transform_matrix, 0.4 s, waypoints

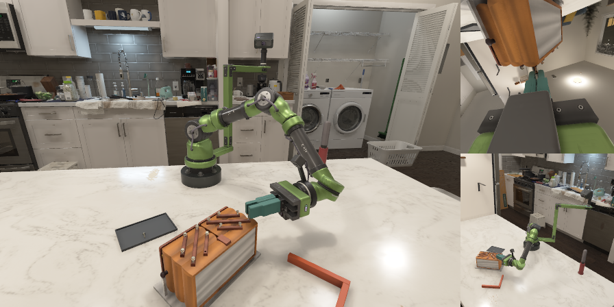R 406 -233 136, -49 -87 -6, 87 -49 1, 6. Camera 634 -599 417, -59 74 -33, 78 62 0
matrix: 0.034 0.870 -0.492 0.406 0.046 -0.494 -0.869 -0.233 -0.998 0.007 -0.056 0.136; gripper: 0.006

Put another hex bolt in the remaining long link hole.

matrix: 0.034 0.869 -0.493 0.407 0.046 -0.494 -0.868 -0.235 -0.998 0.007 -0.056 0.136; gripper: 0.000
